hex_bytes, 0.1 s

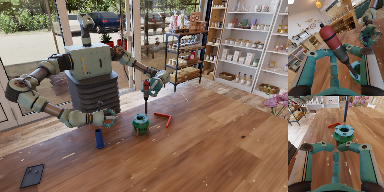R -164 568 831, 82 30 49, 32 47 -82, 14, tips 0 -15 133, 13 7 133, -13 7 133. L 19 426 886, -48 3 -88, -88 0 48, 21, tips 0 29 146, 6 -12 140, -6 -12 140. Base. Camera 1460, 0 46 89, 100 1 0

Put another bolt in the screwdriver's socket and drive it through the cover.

800800800800800800E768008008008008008008008008007F37FF806800800800F4D800800800800800800800800800800800800
